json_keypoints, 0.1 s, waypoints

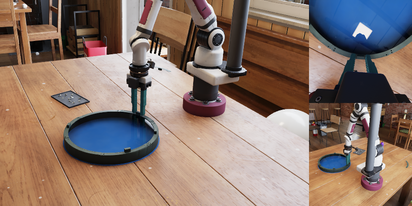R 295 5 50, 0 0 -100, 46 -89 0, 25. Camera 787 1018 585, -44 -80 -41, -88 47 3
{"arm": {"points": [294.3, 5.7, 169.8, 284.2, 25.3, 49.7, 304.8, -14.7, 49.8]}}

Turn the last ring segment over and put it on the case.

{"arm": {"points": [296.5, 0.8, 182.8, 286.2, 20.3, 62.7, 306.9, -19.7, 62.9]}}
